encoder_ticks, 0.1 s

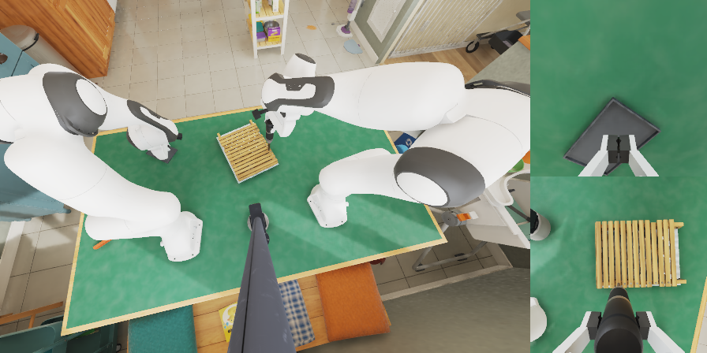R joints 9 -29 21 158 43 51 -104, 358 -130 262, -9 39 -92, 97 24 0, 36. L joints -3 16 -2 149 5 16 -98, 486 402 55, -3 -2 -100, -100 -3 3, 2. Camera -105 -12 887, 35 -7 -93, -21 -98 0
2156,1720,2289,3848,2543,2632,866,36,2014,2234,2025,3742,2102,2234,935,2

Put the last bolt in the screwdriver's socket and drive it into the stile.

2155,1718,2289,3847,2542,2634,867,0,2032,2223,2043,3715,2141,2318,1008,4
